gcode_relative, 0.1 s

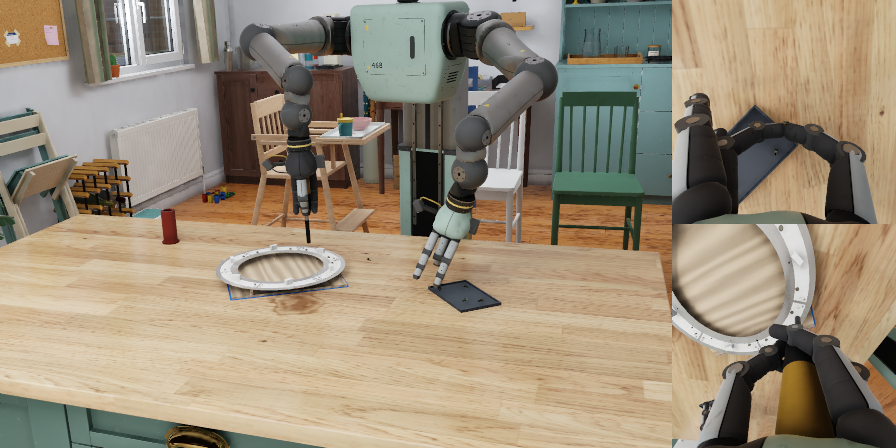R 569 -3 134, -1 5 -100, -84 -54 -1, 21, tips 0 -3 143, 23 -6 141, 0 36 148, -23 -8 141. L 561 367 54, -8 -32 -94, -99 -11 12, 0, tips 0 9 129, 23 -87 141, 0 -5 130, -23 -78 145. Base. Camera 1986 1097 622, -78 -56 -28, -57 82 -4

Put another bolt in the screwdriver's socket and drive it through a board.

T1 G91 G1 X-8.2 Y5.2 Z6.6 A3.7 B-2.0 C3.4 S6.0
T1 M100 (middle) 0.0 -1.0 -0.2
T1 M100 (ring) 0.0 -1.0 0.0
T2 G91 G1 X-4.8 Y-22.2 Z-0.8 A-4.8 B0.3 C-2.9 S0.5
